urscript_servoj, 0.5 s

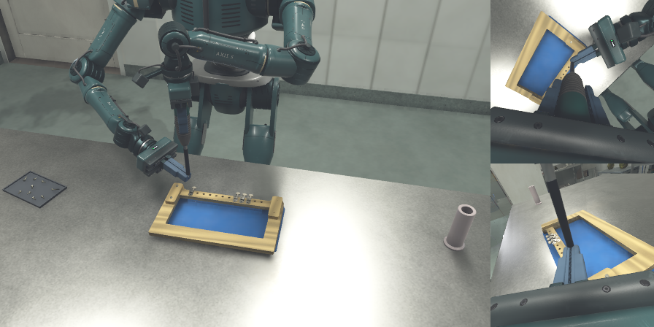R joints 35 31 -64 88 -64 21 -75, 487 26 81, 34 90 -26, 94 -35 1, 1. L joints 79 14 -67 83 76 -109 -2, 492 36 247, -1 0 -100, -91 -41 1, 36. Torso joints 402. Base. Camera 1361 393 832, -77 -18 -61, -23 97 0
servoj([0.6082, 0.5491, -1.1148, 1.5378, -1.1250, 0.3659, -1.3090]) # right
rq_move(252) # right
servoj([1.3720, 0.2385, -1.1629, 1.4418, 1.3225, -1.8982, -0.0274]) # left
rq_move(172) # left
set_torso([0.402])
set_base([0.000, 0.000, 0.0000])

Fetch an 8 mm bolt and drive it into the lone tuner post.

servoj([0.6180, 0.5571, -1.1241, 1.5504, -1.1302, 0.3585, -1.2913]) # right
rq_move(217) # right
servoj([1.3930, 0.2406, -1.1719, 1.4427, 1.3385, -1.8970, -0.0218]) # left
rq_move(253) # left
set_torso([0.398])
set_base([0.000, 0.000, 0.0001])
